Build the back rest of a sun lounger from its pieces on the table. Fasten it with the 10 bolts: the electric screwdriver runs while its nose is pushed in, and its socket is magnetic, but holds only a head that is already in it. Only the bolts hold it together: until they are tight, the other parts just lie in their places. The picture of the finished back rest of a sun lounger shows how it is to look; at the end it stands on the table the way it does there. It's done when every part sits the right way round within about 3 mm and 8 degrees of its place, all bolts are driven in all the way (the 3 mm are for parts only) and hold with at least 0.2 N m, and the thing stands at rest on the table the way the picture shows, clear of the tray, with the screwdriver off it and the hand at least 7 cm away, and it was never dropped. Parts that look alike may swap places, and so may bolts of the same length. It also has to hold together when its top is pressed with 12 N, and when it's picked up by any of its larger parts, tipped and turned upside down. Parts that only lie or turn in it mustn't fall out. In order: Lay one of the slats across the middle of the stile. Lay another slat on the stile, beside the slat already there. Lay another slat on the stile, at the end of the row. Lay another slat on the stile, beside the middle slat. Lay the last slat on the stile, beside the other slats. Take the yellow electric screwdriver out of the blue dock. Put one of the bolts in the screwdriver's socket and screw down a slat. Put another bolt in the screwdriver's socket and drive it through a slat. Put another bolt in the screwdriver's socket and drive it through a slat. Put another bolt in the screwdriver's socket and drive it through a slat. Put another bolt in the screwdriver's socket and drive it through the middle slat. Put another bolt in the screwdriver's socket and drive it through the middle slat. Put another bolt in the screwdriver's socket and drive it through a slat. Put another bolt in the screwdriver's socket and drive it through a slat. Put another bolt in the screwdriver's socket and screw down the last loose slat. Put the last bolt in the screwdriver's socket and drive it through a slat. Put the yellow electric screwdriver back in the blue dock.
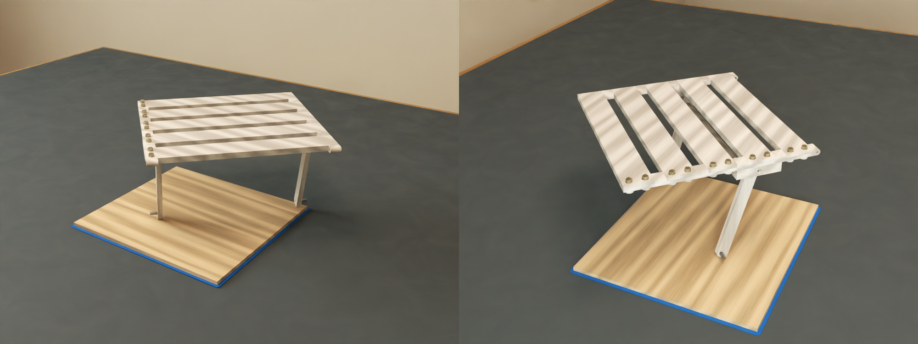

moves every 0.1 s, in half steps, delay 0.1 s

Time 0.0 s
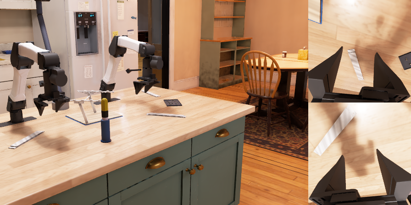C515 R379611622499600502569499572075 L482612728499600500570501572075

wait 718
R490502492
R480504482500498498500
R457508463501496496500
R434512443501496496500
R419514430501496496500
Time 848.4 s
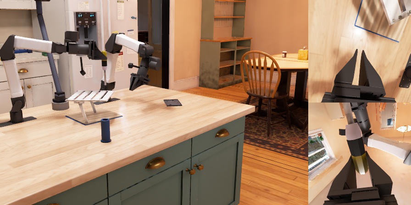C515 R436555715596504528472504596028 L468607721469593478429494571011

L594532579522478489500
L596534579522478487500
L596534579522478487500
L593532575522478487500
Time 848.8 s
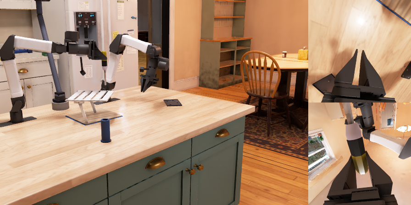C515 R436555715596504528472504596028 L484612734479597486420491560011

L591532576522478487500
L589532576522476487500
L592536580524476486500
L593538584522476487500
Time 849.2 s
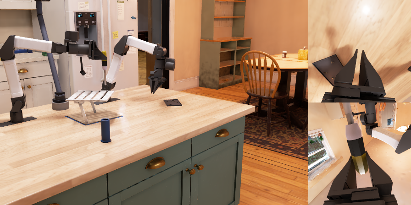C515 R436555715596504528472504596028 L498617747487599496413490547011

L593538586522476487500
L592538590522476487500
L590536590522476487500
L588536589522476487500
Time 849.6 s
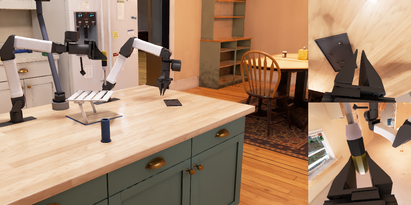C515 R436555715596504528472504596028 L513623762494599508406491534011

L586538583522476487500
L584540580520478487500
L578540573518480488500
L565536559514482491500
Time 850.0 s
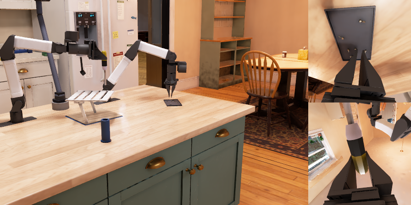C515 R436555715596504528472504596028 L526629775499598519402495521011

L547528543511488493500
L528518526507492494500
hold
hold
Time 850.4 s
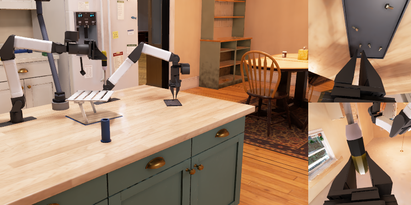C515 R436555715596504528472504596028 L533633782502597525401498515011

hold
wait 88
L503510505
L497518507500496502500
L492526508501492504500
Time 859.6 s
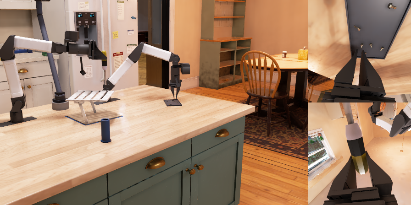C515 R436555715596504528472504596028 L534633782503597524401499515011

L487532507499490506500
L489532505499490506500
L493528504
L495524503
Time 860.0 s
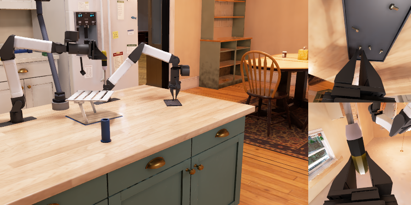C515 R436555715596504528472504596028 L532636782500597524401497511011

L497520503499496504500
L497520503
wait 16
L496518501
L496518499501500504500
L494518499
L494518499
hold
L494518501501500504489
hold
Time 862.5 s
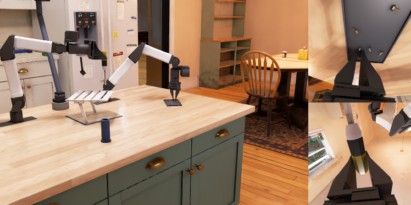C515 R436555715596504528472504596028 L532637782500597524401497511011

hold
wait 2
L494506499501500504500
L496488499500500502500
L498474500500500500500
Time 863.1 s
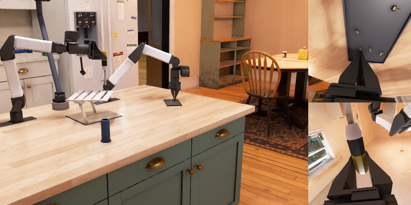C515 R436555715596504528472504596028 L532637781500597524401497511001

L504462501501500496500
L508460498
hold
hold
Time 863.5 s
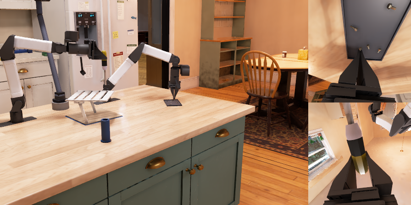C515 R436555715596504528472504596028 L532634782499597525401496511001

hold
hold
hold
hold
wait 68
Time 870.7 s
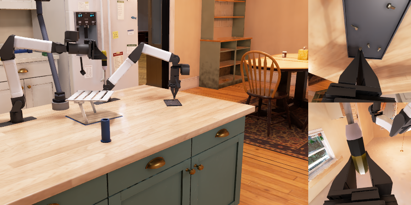C515 R436555715596504528472504596028 L532633782499597525401496511001

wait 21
R498442500 L504480499499500494500
R503442512506494482500 L488482494496502499500
R508440525508486480500 L468486485491506506500
R510444543505472478500 L441482474482510512500
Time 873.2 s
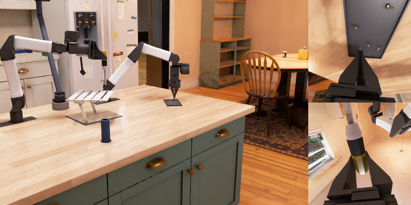C515 R436555716595504530470504595028 L531632781500597523401497511001

R509450559503460479500 L422474462475514516500
R508464564500452480500 L409466449467516518500
R507478560498450480500 L401462442465518516500
R507484548498458480500 L396466439463518517500
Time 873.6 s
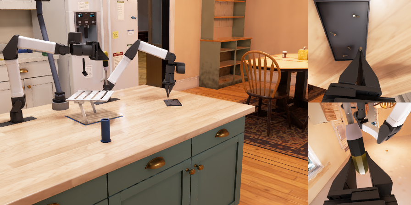C515 R437558726586504551449505586028 L519629774492599509402490520001

R505478532498468482500 L392470438463520517500
R504464518 L390472441461520519500
L387474443461520519500
R508444500503496479500 L389476445461518519500
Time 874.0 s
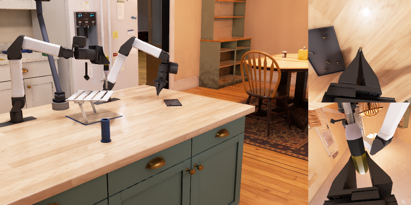C515 R436564731576507565435506575028 L501625765481598488407486533001

L391478443461518519500
L391478445461520519500
L390474449461520517500
L388474449461520517500
